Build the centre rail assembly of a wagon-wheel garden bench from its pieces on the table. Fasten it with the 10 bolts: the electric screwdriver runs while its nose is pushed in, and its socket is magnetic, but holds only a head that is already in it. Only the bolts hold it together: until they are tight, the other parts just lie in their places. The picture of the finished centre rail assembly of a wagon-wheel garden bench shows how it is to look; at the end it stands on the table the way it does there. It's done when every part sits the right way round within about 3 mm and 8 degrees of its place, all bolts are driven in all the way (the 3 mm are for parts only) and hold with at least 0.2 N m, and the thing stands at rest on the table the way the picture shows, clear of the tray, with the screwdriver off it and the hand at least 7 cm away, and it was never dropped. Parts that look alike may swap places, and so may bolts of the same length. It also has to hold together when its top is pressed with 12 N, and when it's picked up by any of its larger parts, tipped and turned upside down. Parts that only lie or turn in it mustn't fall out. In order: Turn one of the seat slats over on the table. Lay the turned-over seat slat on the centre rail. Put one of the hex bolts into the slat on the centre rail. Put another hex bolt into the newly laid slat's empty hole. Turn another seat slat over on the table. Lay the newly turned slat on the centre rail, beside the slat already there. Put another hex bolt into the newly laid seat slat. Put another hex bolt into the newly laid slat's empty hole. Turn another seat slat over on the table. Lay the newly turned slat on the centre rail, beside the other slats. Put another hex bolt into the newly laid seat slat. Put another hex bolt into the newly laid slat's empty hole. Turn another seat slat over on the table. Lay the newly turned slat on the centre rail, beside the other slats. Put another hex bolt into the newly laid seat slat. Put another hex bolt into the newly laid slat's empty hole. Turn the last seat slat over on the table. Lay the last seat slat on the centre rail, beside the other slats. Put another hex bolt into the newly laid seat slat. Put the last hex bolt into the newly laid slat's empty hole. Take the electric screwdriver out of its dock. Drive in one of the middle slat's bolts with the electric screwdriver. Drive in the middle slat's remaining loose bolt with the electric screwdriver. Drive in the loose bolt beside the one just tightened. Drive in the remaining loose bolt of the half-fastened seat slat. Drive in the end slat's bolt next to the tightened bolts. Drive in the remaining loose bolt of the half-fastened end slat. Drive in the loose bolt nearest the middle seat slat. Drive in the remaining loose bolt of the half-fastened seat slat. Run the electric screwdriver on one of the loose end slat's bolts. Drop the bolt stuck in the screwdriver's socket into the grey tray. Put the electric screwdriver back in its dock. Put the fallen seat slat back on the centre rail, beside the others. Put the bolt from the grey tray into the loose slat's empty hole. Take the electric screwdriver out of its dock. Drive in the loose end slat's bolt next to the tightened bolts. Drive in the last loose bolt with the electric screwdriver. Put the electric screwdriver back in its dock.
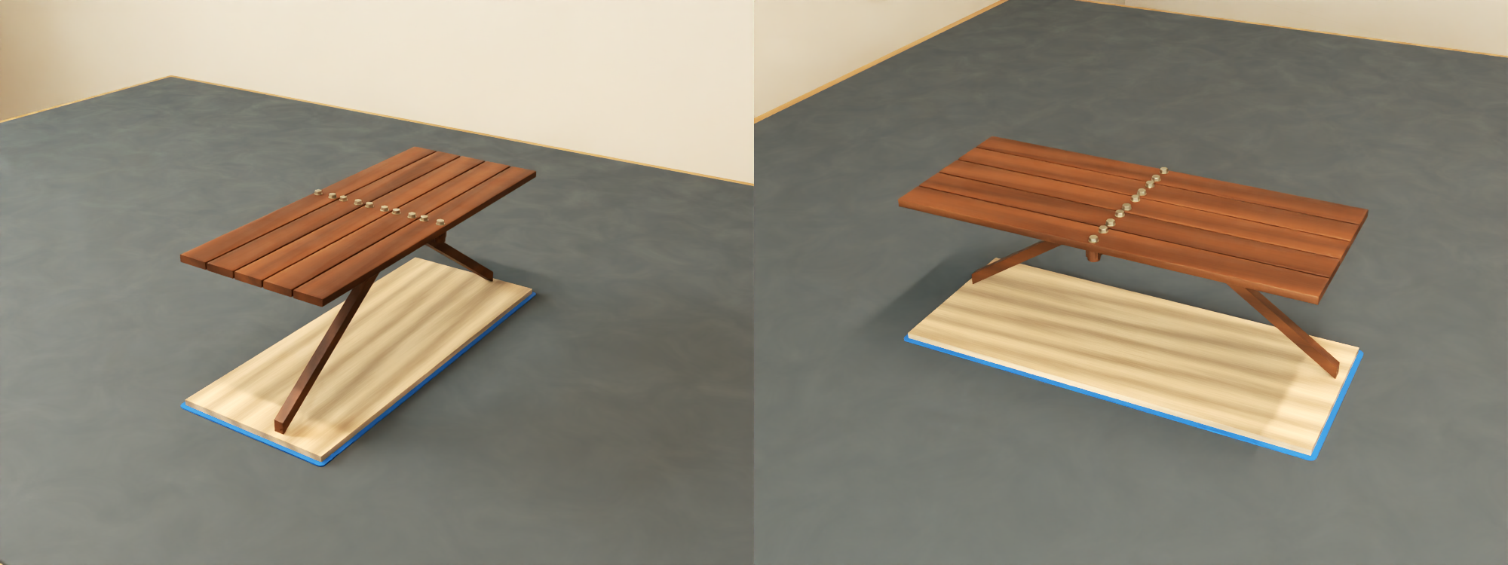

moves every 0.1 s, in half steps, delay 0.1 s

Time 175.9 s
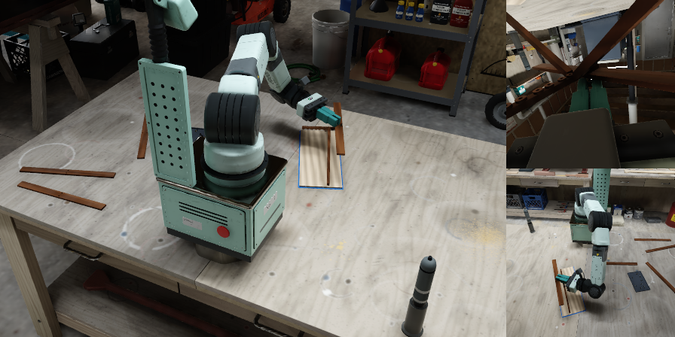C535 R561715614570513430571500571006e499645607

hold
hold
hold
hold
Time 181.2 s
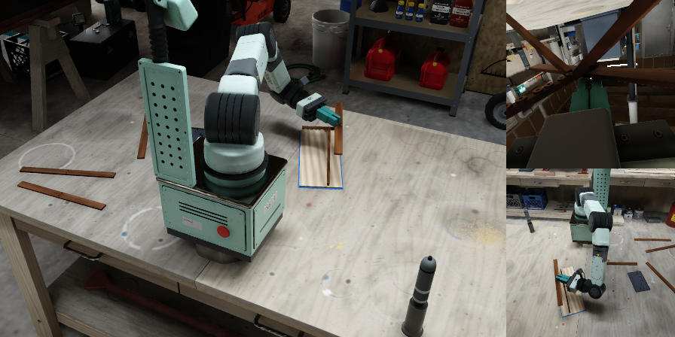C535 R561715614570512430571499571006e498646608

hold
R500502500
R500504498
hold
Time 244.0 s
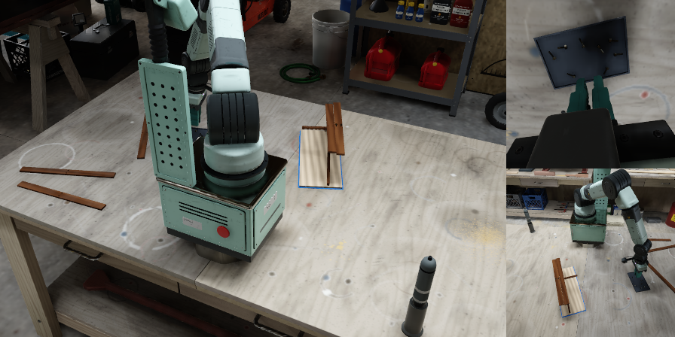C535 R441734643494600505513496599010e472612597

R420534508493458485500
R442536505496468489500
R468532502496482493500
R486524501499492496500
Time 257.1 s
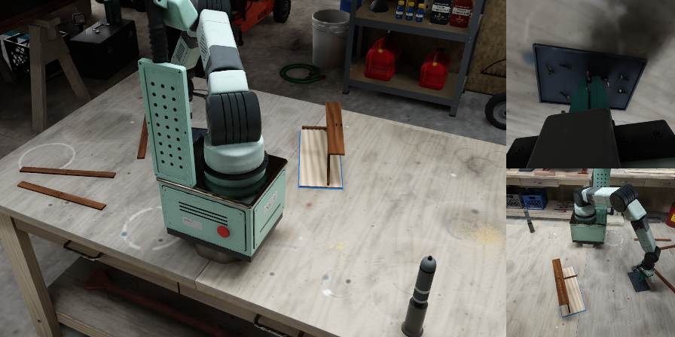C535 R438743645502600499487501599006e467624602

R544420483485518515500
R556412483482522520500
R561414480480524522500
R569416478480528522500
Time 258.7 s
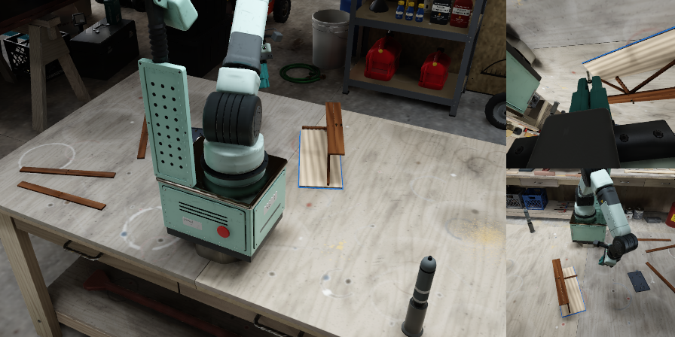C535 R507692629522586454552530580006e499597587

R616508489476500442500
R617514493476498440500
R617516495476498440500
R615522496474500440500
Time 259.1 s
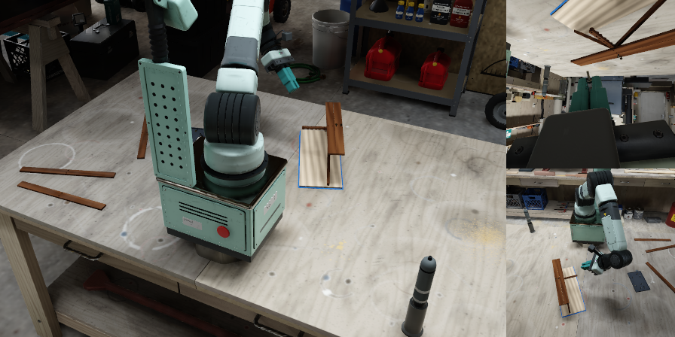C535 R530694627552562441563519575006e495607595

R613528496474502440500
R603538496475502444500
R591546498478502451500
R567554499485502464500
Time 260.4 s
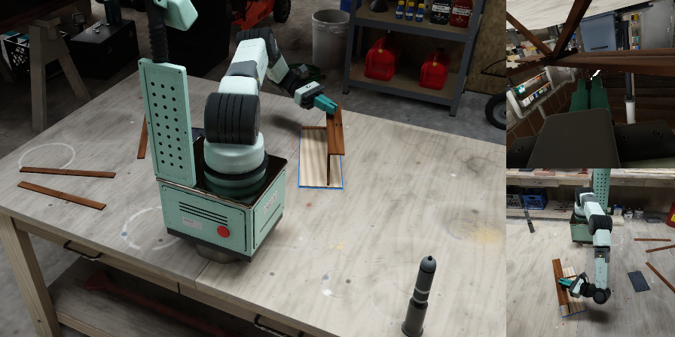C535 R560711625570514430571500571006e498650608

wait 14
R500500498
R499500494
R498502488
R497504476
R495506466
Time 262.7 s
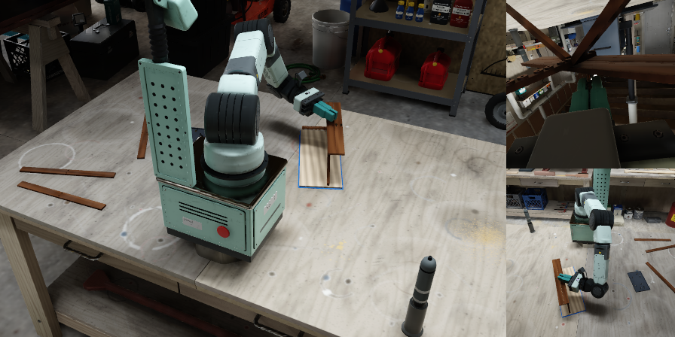C535 R559712616570514430571500571006e497643607

hold
R499500496498502500500
R500500498
hold
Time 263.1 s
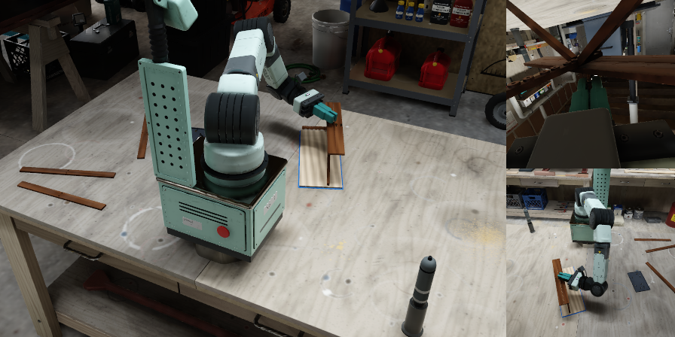C535 R558712614570514429571500570006e497642607

hold
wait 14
R500500502499500504500
hold
R500498500
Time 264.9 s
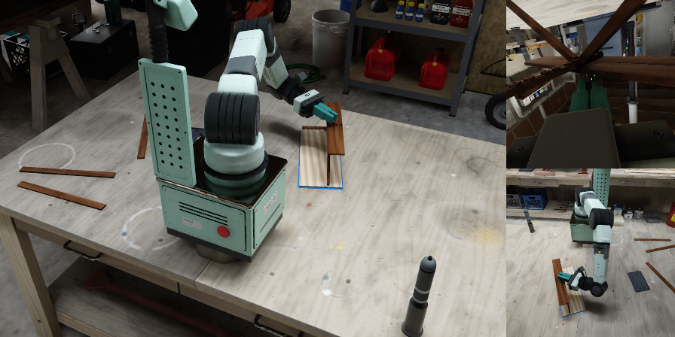C535 R558712615569514429571502570006e497642607

hold
hold
R500502500
R502504500
R502506500
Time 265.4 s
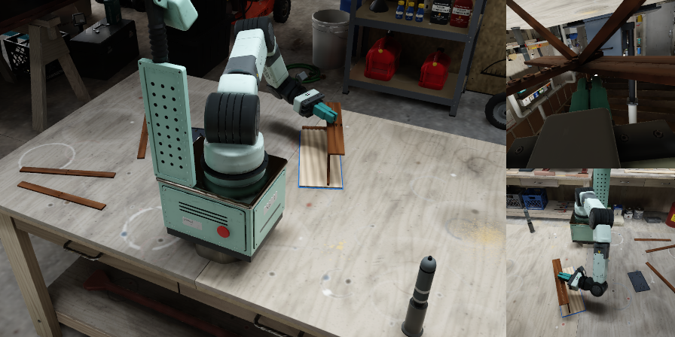C535 R558712614569514429571502570006e497642607

R500506500
R500506500
R500504500
R502504500
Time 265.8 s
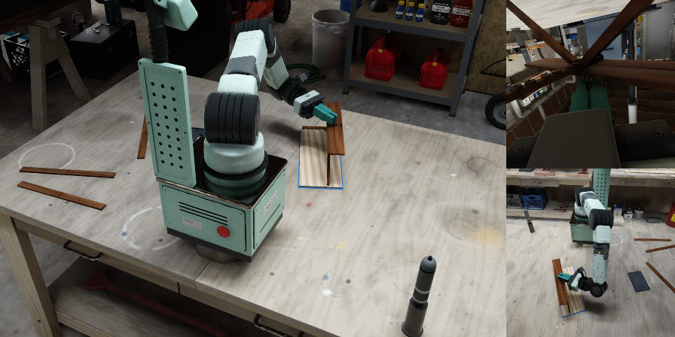C535 R559714614569514429571502570006e497643607

hold
hold
R500502502
hold
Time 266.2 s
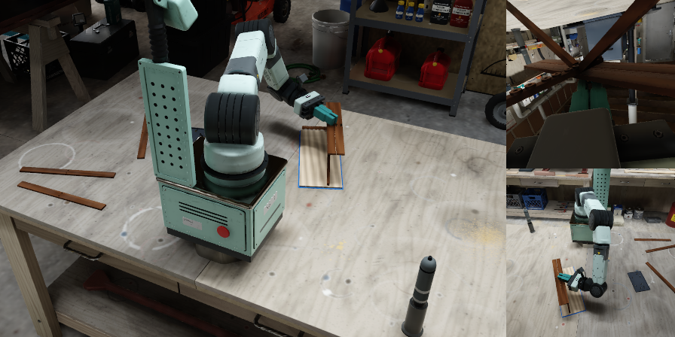C535 R559714614569514429571502570006e497643607

R500502500
R500502500498500500500
R498500500496500503500
hold
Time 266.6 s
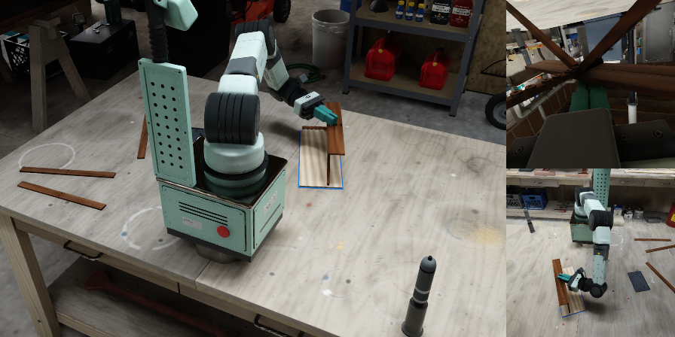C535 R559714615569514429571503570006e498644607

hold
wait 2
R500502500
hold
R502504500
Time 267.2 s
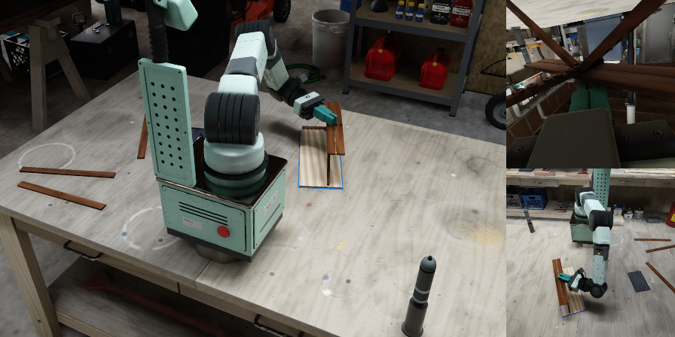C535 R559714615569514429571504570006e498644607

R502504500
R502504500
R500504500
R498504500
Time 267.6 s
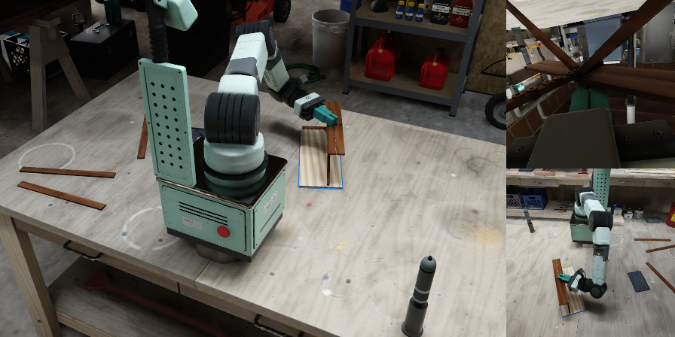C535 R559715615569514429571504570006e498645608

R498504500
R500500500
R500500500
hold
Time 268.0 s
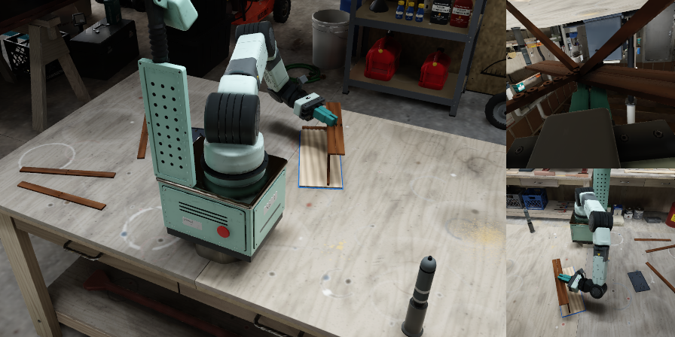C535 R559715615569514429571504570006e498645608

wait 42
R498500500500500500515
R498500500500500500504
R500496500
R500486500
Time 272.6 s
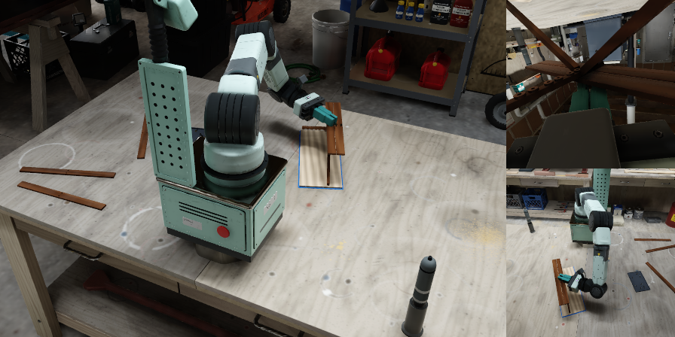C535 R559715615569514429571504570006e498645608

R494472499502502502500
R480458502507508503500
R454464505518520507500
R424484509531532510500
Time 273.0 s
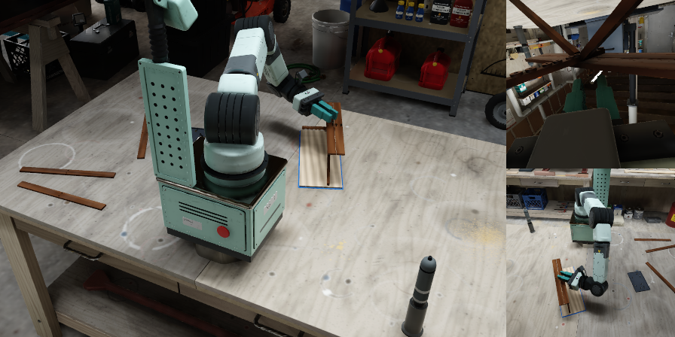C535 R557710615567516428573504569021e497639607

R400504512541540510500
R389516514547542509500
R389522518546544505500
R386528523547546503500
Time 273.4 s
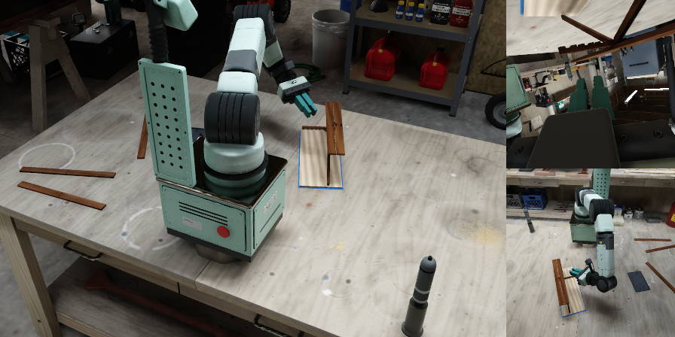C535 R538709617546541421587493548010e496630605

R385530527547546501500
R389530528543544502500
R389530528543548502500
R392530530541548500500
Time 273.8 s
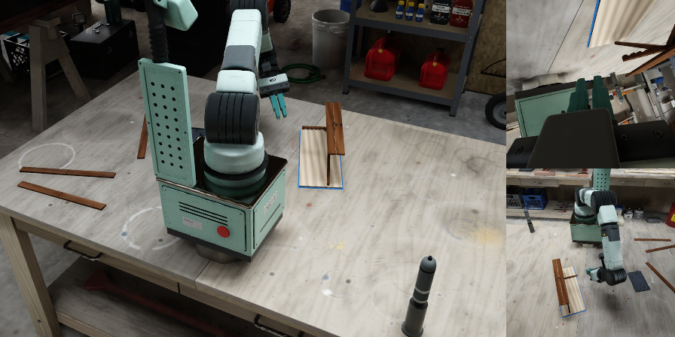C535 R515715622522566428598484514010e493623603

R392532534538548499500
R395538537538550497500
R402538540538552495500
R406538541535552493500
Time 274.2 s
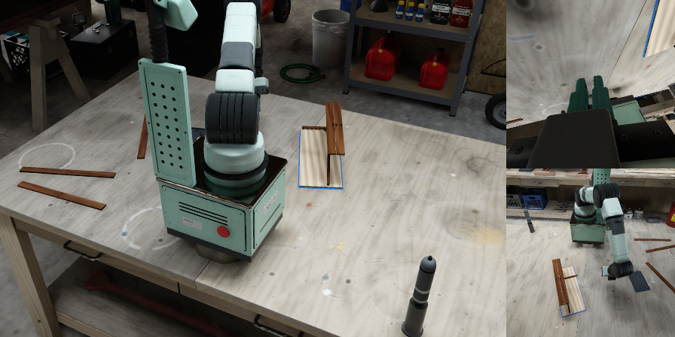C535 R493722629501584446596484476010e489617601

R407536543535552491500
R410536542533554489500
R410536542530554488500
R407536547528558486500
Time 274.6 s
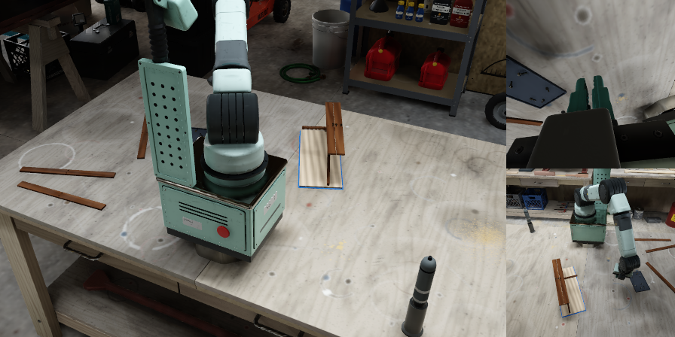C535 R474730637491595470579488439010e480614599

R404534550526558485500
R409530553522558486500
R420530547518552486500
R438530539514542489500
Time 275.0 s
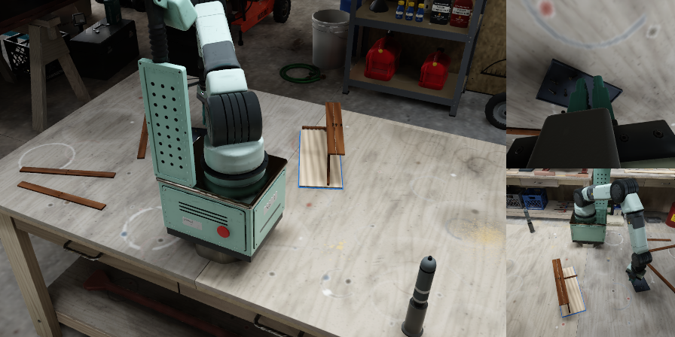C535 R454737647493599491546495411010e463617598

R458530525509528492500
R482528512505512495500
R495520503
R500508500
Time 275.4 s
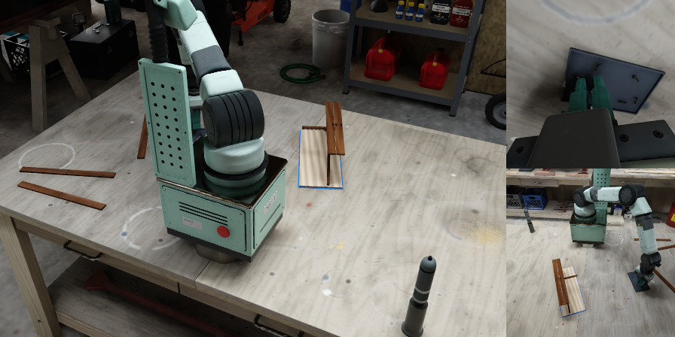C535 R445743653498600499526499403010e452625597

R500502500
hold
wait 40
R498500498500502500500
R496500499
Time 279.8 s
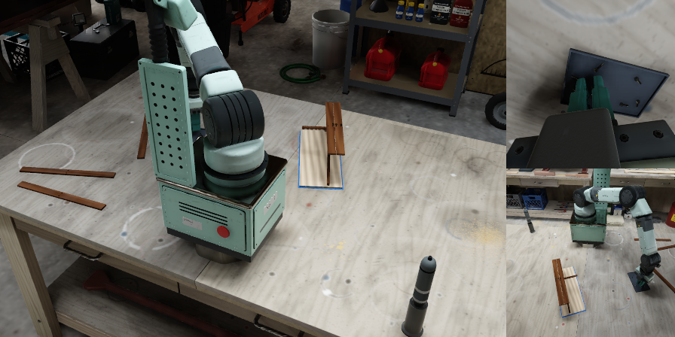C535 R445744653498600499526500403010e452625598

R491500498500504500500
R489502498500504500500
R487502496500504500500
R487502498500504500500
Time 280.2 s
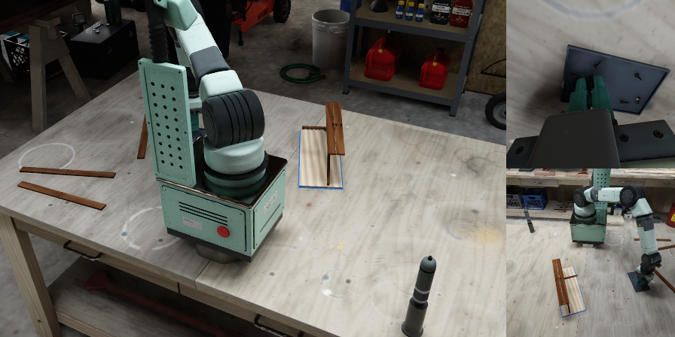C535 R443744652498600499524500403010e451625597

R489502498500504500500
R489502498500504500500
R489502498500504500500
R489502498500504500500
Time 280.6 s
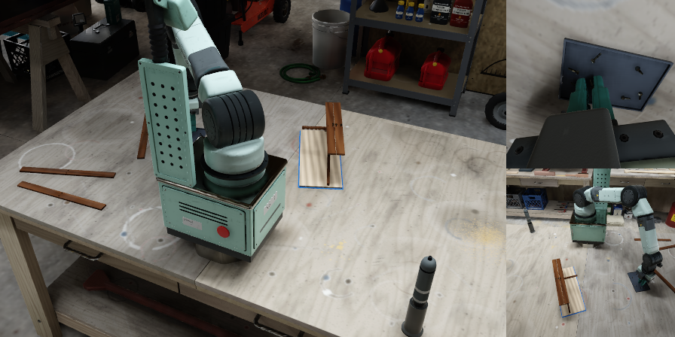C535 R441744652498600499521500402010e449626597

R491502498500504500500
R491502498500504500500
R491504498500506500500
R492504500
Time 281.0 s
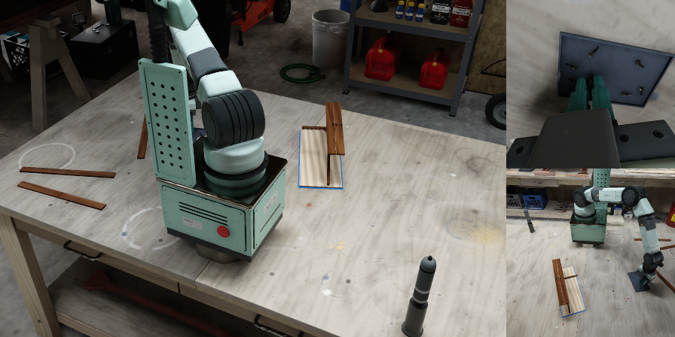C535 R439745651498600499517500402010e447627596

R490504500500504500500
R490504500
R489506498500504500500
R491508498
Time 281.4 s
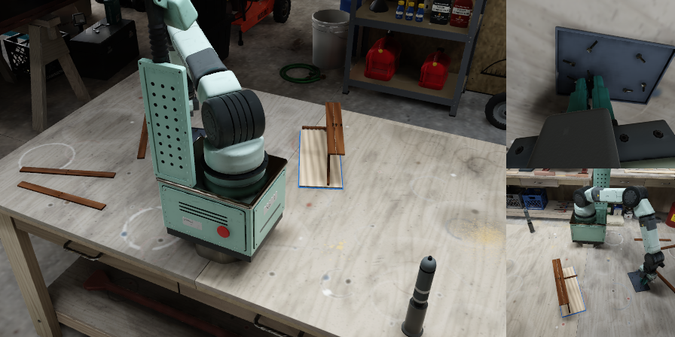C535 R437746651498600499515500401010e446628596

R493510497
R498512498
R500512498
R500508500
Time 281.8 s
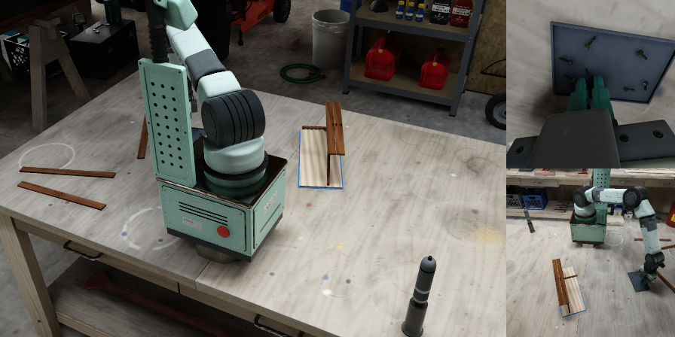C535 R436748651498600499514499401010e445629596

R500506502
R500504502
R500506502
R500506502
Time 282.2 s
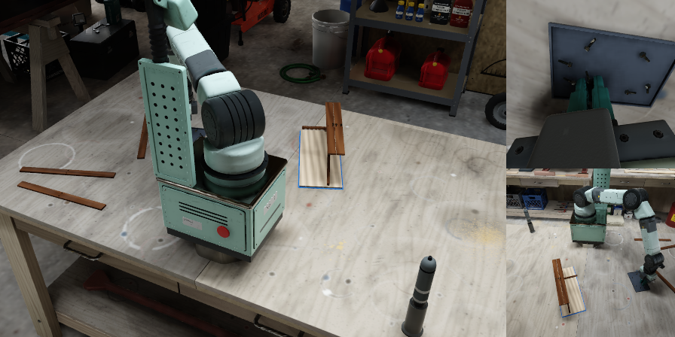C535 R436749651498600499514499401010e445630596

R500500500
hold
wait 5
R500500500500500500490
hold
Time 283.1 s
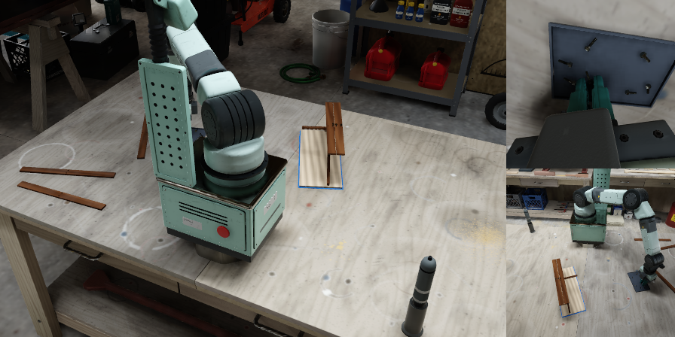C535 R436749651498600499514500401010e445630596

hold
hold
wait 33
R500492500
R502482500
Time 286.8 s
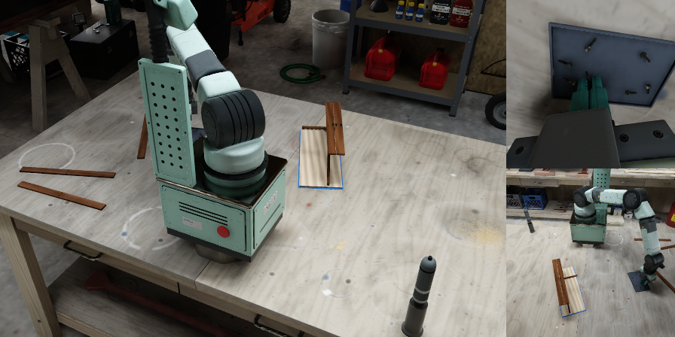C535 R436749651498600499514499401006e445630596

R509466496498494502500
R521454492497484505500
R542448486493466507500
R563448479489450508500
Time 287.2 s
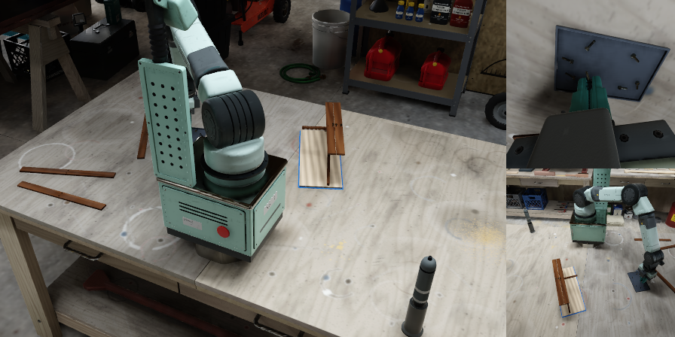C535 R439742650496600498521499402006e448625596

R578452472487440509500
R584456469485438509500
R588458468484438509500
R591456468481438508500
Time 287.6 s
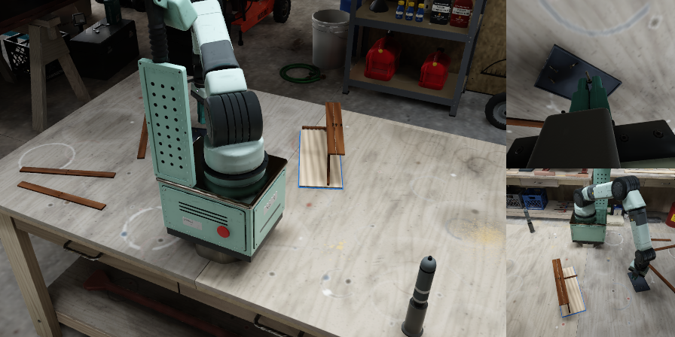C535 R457731643493599485564493424006e468613597

R594456469479440508500
R597456473475442509500
R599458474471444508500
R603458475469444506500
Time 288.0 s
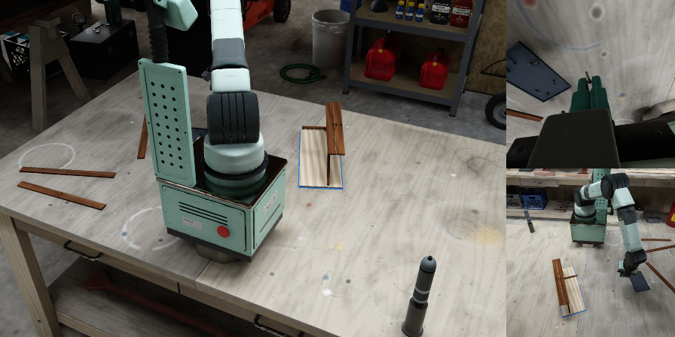C535 R477721637497594466591488459006e481610597

R601460476466448505500
R602458478464450501500
R604458477461452498500
R608458479458452496500
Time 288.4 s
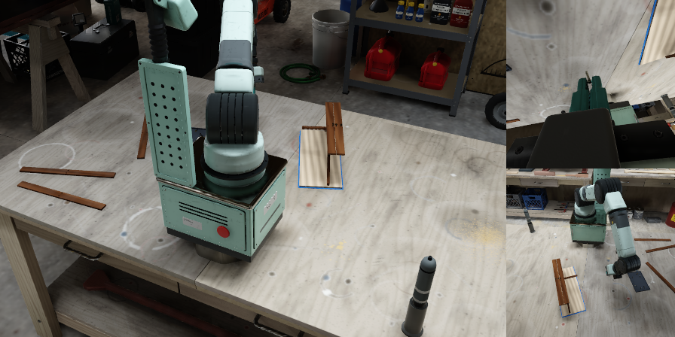C535 R498712633512583445599484498006e488615600

R612462480458456494500
R615464481458456492500
R615468483455458490500
R614472488455460489500
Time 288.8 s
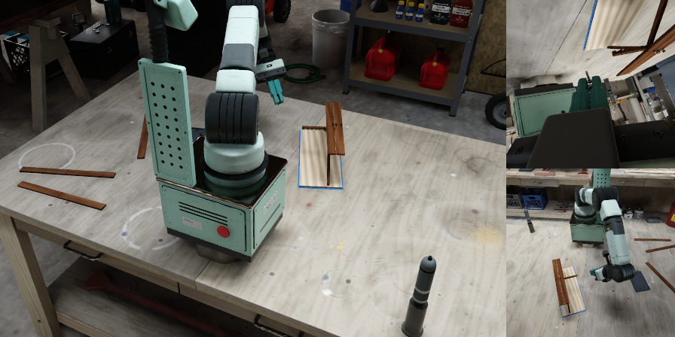C535 R522704629535562430593485533006e492623603

R610478488453460487500
R605482485450462485500
R603494486450464483500
R596508491452466483500
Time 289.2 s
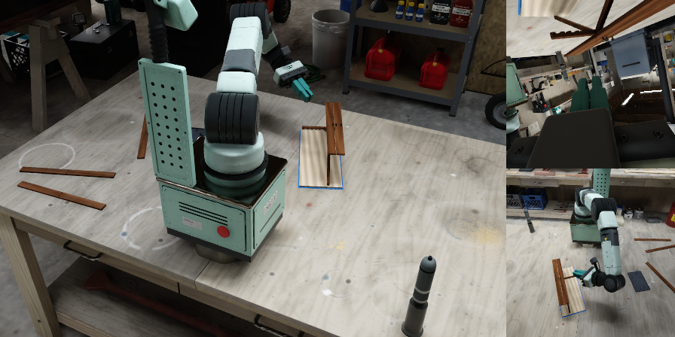C535 R544701626558532425580494560006e494634606

R575532495464474485500
R549552499477482488500
R522550500491490494500
R506536501
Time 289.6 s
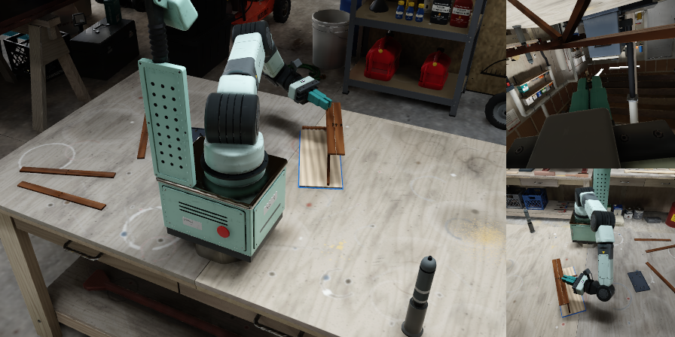C535 R555708625569513429571500570006e495645608

R500518502
R500508500
R500502500
hold
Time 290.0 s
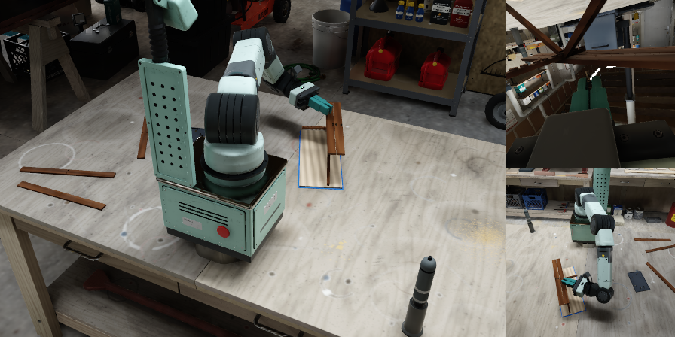C535 R556711626570513430571500571006e496650608

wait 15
R500500498
R500500492
R499500484
R497502474
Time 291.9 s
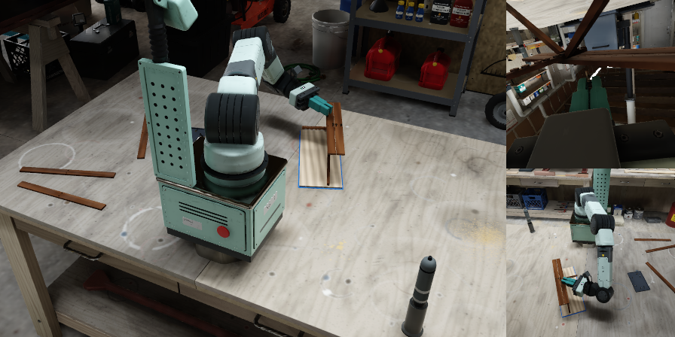C535 R556711624570513430571500571006e495649608

R495504466
R497504462
R497504466
R497504476
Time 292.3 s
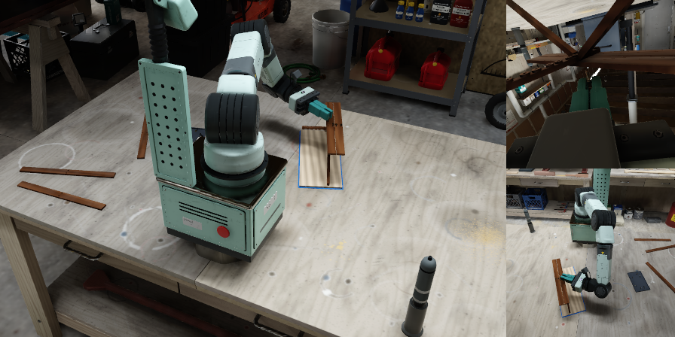C535 R555712617570513430571500571006e494643608

R497502486
hold
R500500498
hold
hold
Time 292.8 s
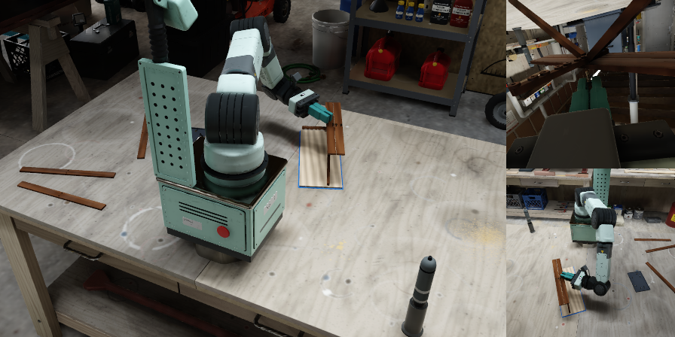C535 R555712615570513430571500571006e494642608

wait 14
R500500500498502500500
R500498500498502498500
hold
hold
